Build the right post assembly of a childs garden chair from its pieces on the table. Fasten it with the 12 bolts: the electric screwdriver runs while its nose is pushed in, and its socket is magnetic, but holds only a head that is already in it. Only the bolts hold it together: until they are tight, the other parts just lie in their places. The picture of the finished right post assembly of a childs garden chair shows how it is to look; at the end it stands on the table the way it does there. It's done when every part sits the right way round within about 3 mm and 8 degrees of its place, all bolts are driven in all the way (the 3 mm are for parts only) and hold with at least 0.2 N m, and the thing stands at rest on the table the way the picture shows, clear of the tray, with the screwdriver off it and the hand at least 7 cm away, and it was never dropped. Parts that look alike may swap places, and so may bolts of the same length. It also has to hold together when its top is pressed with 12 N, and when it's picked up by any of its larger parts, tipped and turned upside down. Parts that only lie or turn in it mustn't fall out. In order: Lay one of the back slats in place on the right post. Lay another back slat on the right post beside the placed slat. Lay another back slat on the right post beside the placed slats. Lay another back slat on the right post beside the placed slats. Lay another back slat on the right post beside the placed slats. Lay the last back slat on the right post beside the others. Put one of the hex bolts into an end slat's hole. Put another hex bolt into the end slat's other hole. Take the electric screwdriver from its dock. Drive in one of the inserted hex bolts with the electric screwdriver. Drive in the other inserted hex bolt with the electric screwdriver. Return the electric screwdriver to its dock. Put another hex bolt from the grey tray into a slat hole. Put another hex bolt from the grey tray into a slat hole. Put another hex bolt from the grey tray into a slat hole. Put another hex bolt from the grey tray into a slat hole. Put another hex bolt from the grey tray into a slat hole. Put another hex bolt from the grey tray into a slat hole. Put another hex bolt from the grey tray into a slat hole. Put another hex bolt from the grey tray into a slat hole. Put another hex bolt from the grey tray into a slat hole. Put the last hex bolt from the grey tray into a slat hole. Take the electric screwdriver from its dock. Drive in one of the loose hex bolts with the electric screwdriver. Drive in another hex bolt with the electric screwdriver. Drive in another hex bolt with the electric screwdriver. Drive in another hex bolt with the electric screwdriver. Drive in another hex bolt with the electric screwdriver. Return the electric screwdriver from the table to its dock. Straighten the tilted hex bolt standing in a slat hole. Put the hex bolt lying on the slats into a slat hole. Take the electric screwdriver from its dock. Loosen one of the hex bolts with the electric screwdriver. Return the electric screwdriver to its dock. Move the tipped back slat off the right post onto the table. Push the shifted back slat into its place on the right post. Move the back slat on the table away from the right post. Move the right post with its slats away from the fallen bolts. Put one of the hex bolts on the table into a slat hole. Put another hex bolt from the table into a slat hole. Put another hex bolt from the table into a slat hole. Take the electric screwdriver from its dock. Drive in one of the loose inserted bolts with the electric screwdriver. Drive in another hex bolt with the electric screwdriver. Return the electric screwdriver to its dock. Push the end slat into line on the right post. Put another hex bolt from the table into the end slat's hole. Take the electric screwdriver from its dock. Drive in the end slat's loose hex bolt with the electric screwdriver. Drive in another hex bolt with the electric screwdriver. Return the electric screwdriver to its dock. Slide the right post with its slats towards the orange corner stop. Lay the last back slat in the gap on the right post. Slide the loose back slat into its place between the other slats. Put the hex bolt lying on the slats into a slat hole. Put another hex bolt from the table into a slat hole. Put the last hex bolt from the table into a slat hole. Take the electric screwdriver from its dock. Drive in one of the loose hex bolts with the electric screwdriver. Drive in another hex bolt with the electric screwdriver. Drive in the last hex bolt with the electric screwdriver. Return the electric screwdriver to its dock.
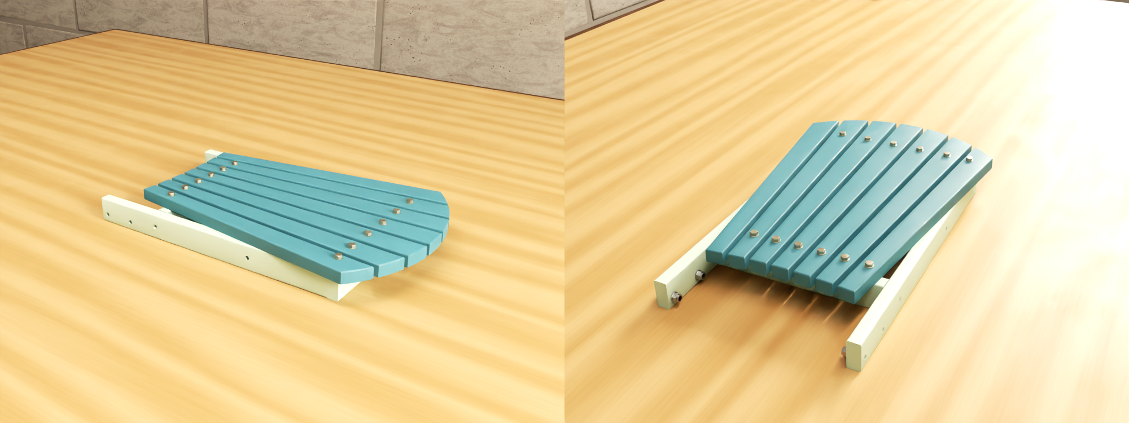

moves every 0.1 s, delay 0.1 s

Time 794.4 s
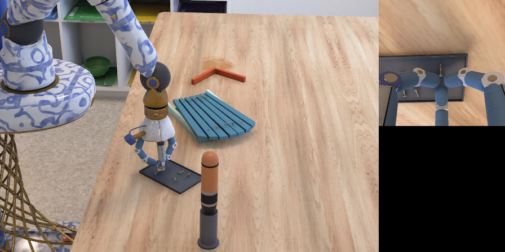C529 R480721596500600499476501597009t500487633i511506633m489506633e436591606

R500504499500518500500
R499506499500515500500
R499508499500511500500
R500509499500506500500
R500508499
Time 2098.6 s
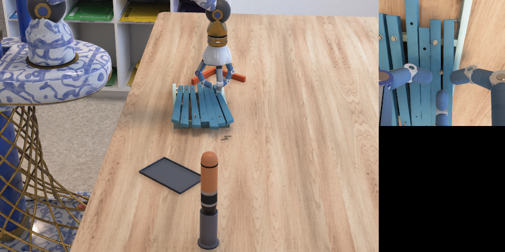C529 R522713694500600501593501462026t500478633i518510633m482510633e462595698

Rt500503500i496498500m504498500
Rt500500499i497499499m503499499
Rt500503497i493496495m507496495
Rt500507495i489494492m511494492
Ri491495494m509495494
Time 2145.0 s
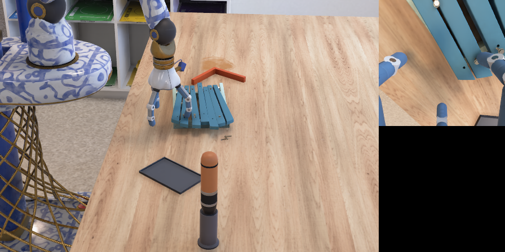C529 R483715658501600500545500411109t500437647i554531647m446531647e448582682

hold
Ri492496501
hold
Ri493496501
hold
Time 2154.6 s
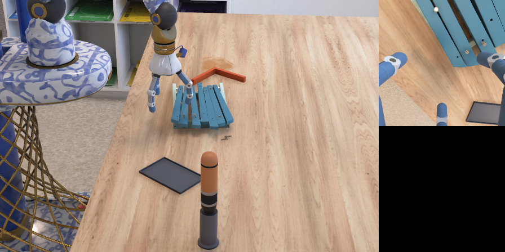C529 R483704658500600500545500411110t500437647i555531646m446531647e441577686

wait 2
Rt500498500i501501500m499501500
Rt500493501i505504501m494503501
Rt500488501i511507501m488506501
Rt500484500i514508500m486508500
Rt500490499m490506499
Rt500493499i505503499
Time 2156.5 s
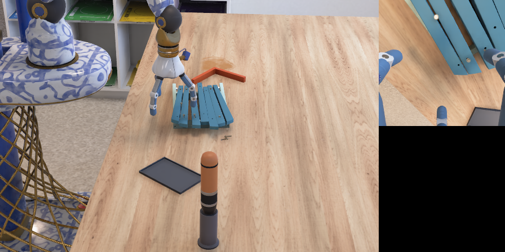C529 R485707661497600500544501410123t500432647i561535647m439535647e445579687

R506509506501500501500t500505500i490494500m509495500
R505508506500500502500t500505500i490494500m510494500
R504508505t500506500i490494500m511494500
R503508504500500501500t500507500i490494500m510494500
R502507503t500508500i490494499m510494499
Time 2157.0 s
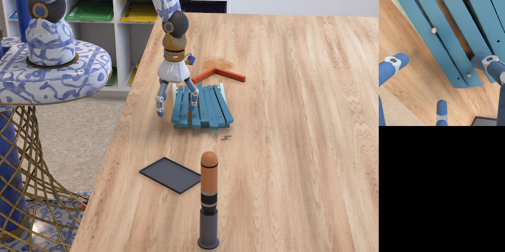C529 R488712664494600501544503410091t500442647i544525647m456526647e450584688

R502507503t500508500i495497500m505497500
R501506501t500508500i493496495m507496495
R500506500t500508500i494497494m506497494
R500505500t500511495i493497494m509495489
R500504500t500512491i501501503m509495490
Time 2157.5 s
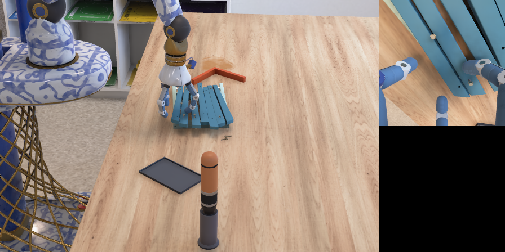C529 R488716665494600501544503410067t500454646i534520641m466520641e452585688

Rt500511488m504498494
Rt500507492m503498497
Rt500501497i505503503
Rt500499500
Rt500500499
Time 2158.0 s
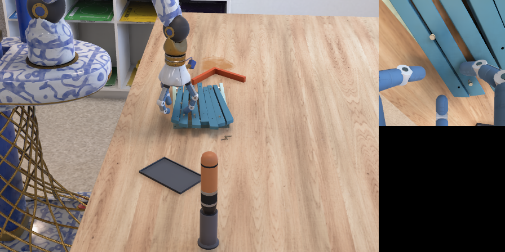C529 R489715665495600501544503410051t500466635i532518643m473515633e452585687

Rt500503498
Rt500504498
Rt500502501i497499499m505497498
Rt500506499i488493495m511493494
Rt500512496i478488490m517490490
Rt500513493i478487488m516491490
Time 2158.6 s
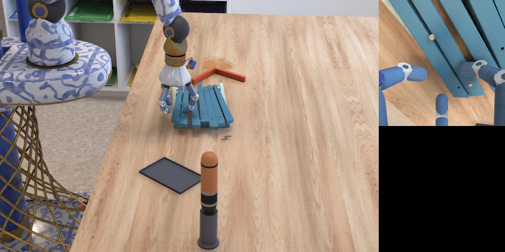C529 R489716665495600501544503410037t500472633i525515640m481511629e453586687

Rt500511493i486492488m509495495
Rt500496503i507504498m489506508
Rt500487505i517510502m482510510
Rt500487505
Rt500493502
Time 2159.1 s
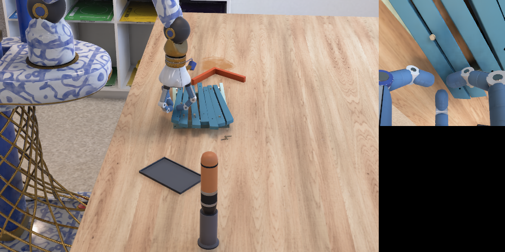C529 R488716665494600501544503410033t500474632i521512632m479512631e453586687

Rm497502501
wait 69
R500500500
R500501500
R500502500
R500503500
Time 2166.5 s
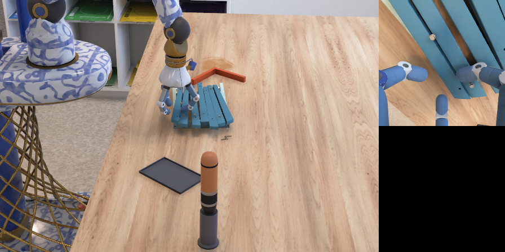C529 R488716665494600501544503410044t500470633i526515632m475514632e453586687

hold
R500502500
hold
R500502500
hold
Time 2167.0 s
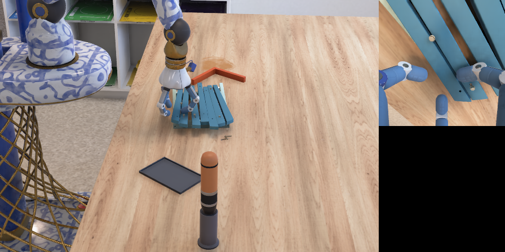C529 R488718665494600501544503410044t500470633i526515632m475514632e454587687

R500501500
hold
R500501500
hold
hold
hold
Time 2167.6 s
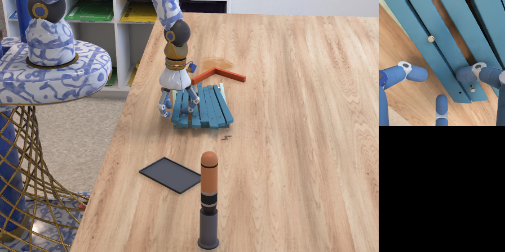C529 R489718665494600501544503410044t500470633i526515632m475514632e454587687

hold
Ri500500501
hold
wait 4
R499500500i500499501
R498500500501499500500
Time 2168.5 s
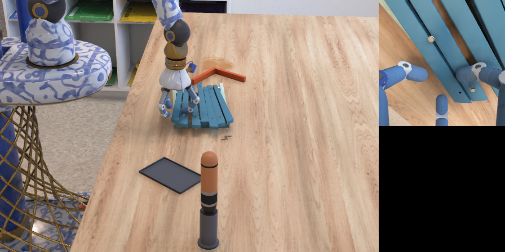C529 R488718665495600501544503410044t500470633i526515633m475514632e454587687

R498500500
R498500500
R498500500
R498500500
R498500500i500501500
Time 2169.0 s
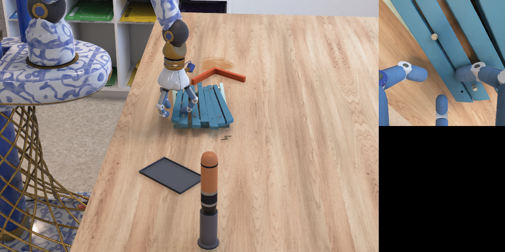C529 R487718664495600501545504411043t500470633i526514633m475514632e453587686

R498500501
R498500501
R498500500
R498500500i499500499
R498501500
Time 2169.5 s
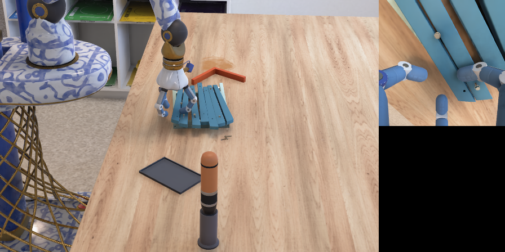C529 R487718665495600501545504411045t500470633i527516633m475514632e453586686

R498501500i498499499
R498500500
R498500500i497498499
Ri496498499
hold
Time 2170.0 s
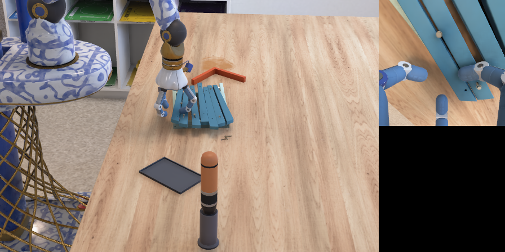C529 R486718665495600501545504411046t500470633i529517633m475514632e453586686

Ri495497499
Ri494497499
hold
Ri493496499
hold
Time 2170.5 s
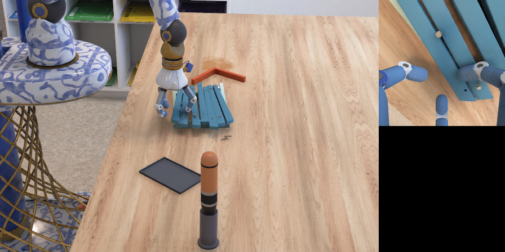C529 R486718665495600501545504411045t500470633i528516633m475514632e453586686

Ri493496498
Ri493496498
Ri492496498
Ri492496497
hold
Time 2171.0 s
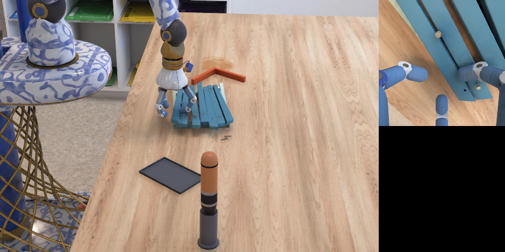C529 R486718665495600501545504411044t500470633i527515633m475515632e453586686

Ri499499499
Ri504502501
Ri505502502
hold
Ri502501501
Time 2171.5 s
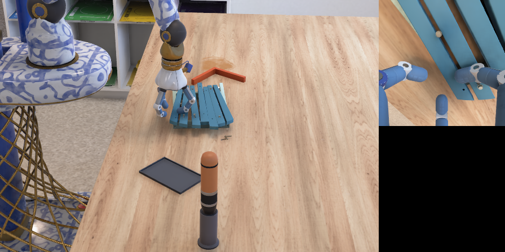C529 R486718665494600502545504411043t500470633i525514632m475515632e453586686

hold
hold
hold
Ri501501500
hold
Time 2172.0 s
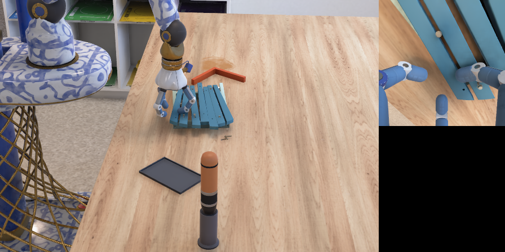C529 R486718665495600501545504411043t500470633i526515632m475515632e453586686

hold
hold
hold
hold
hold
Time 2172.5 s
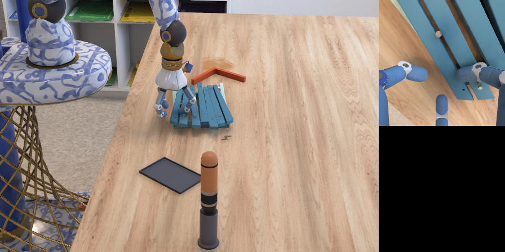C529 R486718665495600501545504411044t500470633i526515633m475515632e453586686

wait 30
R500499500
hold
R500497500
R500496500
R500493500
R499492500
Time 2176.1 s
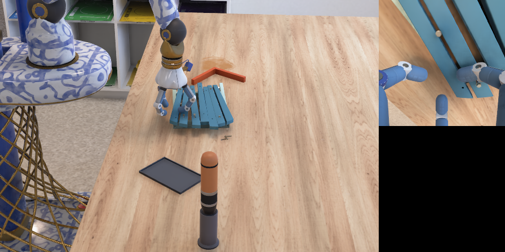C529 R486716665495600501545504411044t500470633i526515633m475515632e452585687

R499491500
R500491500
R500493500
hold
R500499500
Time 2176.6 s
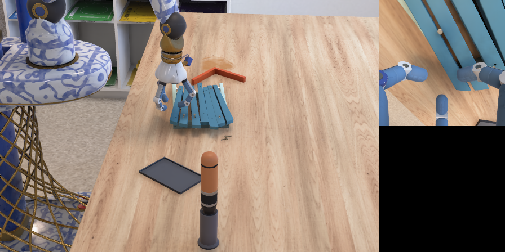C529 R486713665495600501545504411044t500470633i526515633m475515632e450583687

hold
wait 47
R500498500
R500492500
R500487500
R500485500
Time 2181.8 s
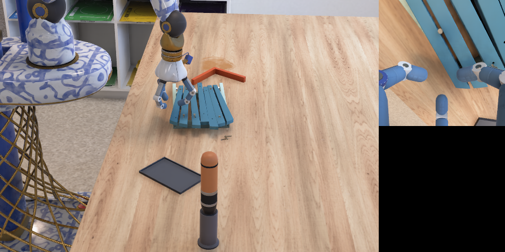C529 R486710665495600501545504411044t500470633i526515633m475515632e448581688

R500487500
hold
hold
hold
hold
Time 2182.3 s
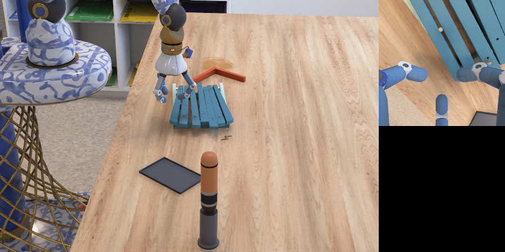C529 R486707665495600501545504411044t500470633i526515633m475515632e446580689

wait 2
Rt500499501i501500501m499501501
Rt500491508i508505508m491505508
Rt500473515i524514515m475514515
Rt500462513i537521513m462522513
Rt500461505i534520505m465520505
Rt500476499
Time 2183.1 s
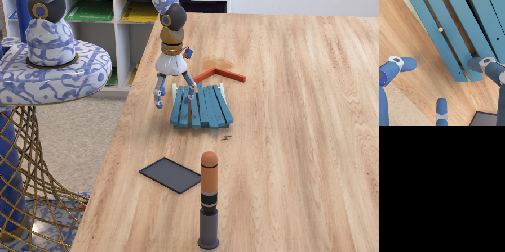C529 R486707665494600501545504411097t500444648i549528647m451528648e446580689

Rt500487498i510505498m491506498
Ri504502499
hold
hold
Rt500502500i498499500m501499500
R498499497500501499500t500506500i495497500m505497500
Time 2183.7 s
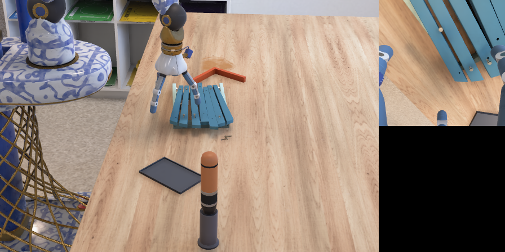C529 R486707665495600501545504411142t500419647i571541646m429541647e446580689

R496499492499501498500t500506500i494497500m505497500
R495500488499500498500t500509500i492495500m508495500
R496500487500500497500t500509500i495497500m505497500
R496503488500500497500t500508500i493496500m507496500
R496506491t500507500i496498500m504498500
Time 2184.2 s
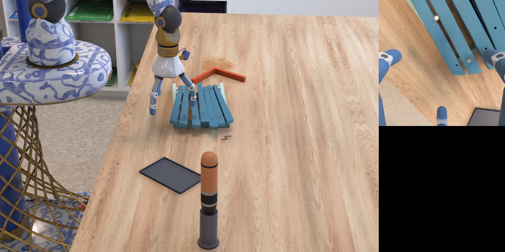C529 R484707659499600501545502411122t500432647i560535647m440535647e444579685

R498508495t500505500i496498500m504498500
R499507498t500499500i496498500m504498500
R500505499t500499500
Rt500501500m502498500
Rt500501500i497499500m502498500
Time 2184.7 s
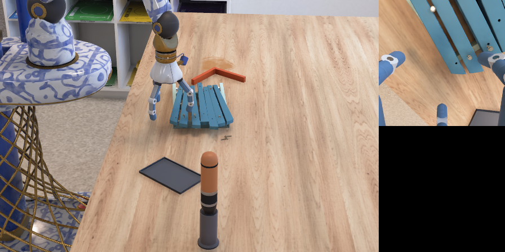C529 R484710658499600501545501411112t500435647i555532647m445532647e446581684

Rt500507501i489494501m511494501
Rt500514500i481489500m519489500
Rt500500499i503501500m498501500
hold
hold
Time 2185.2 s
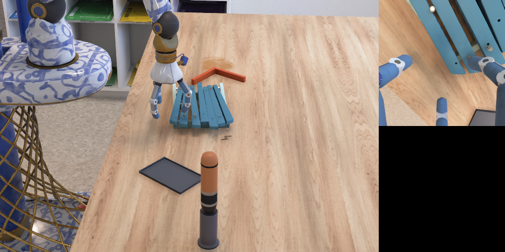C529 R484710658499600501545501411094t500442647i546527648m453527648e446581684

Rm495503499
hold
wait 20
R499502500
R499504500
R500505500
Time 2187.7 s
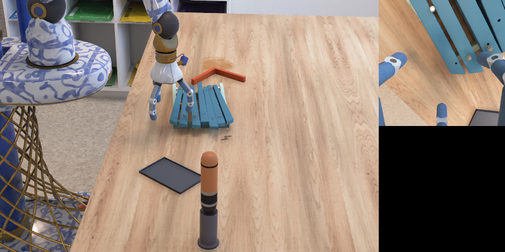C529 R484710658499600501545501411110t500437646i554531647m445531647e446581684

R500506500
R500506500
R500506500
R500504500
R500503500
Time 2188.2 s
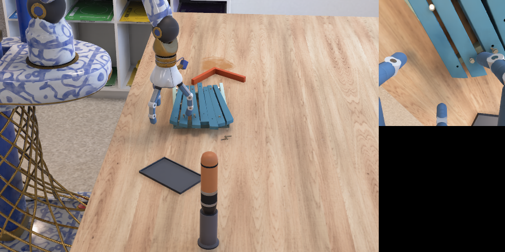C529 R484714658499600501545501411110t500437646i554531647m445531647e448583683

R500503500
R500502500
R500501500
R499501500
R500502500
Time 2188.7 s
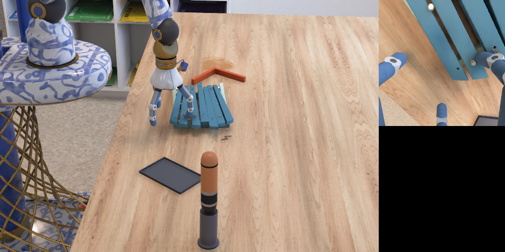C529 R484715658499600501545501411110t500437646i554531647m445531647e449583682

R500501500
hold
hold
hold
hold
hold
